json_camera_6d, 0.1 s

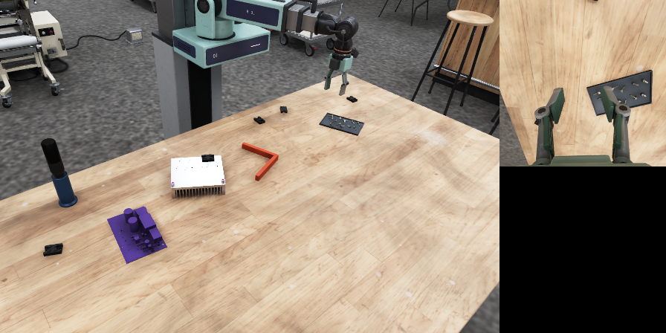R 328 -299 1446, -5 80 60, 73 44 -53, 56. Base. Camera 723, 4 -79 -61
{"arm": {"position": [0.328, -0.299, 1.446], "rotation": [0.683, -0.410, 0.604, 0.729, 0.437, -0.527], "gripper": 0.056}, "base": [0.000, 0.000, 0.000]}

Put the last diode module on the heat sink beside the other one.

{"arm": {"position": [0.385, -0.329, 1.487], "rotation": [0.762, -0.366, 0.535, 0.647, 0.478, -0.595], "gripper": 0.056}, "base": [0.000, 0.000, 0.000]}
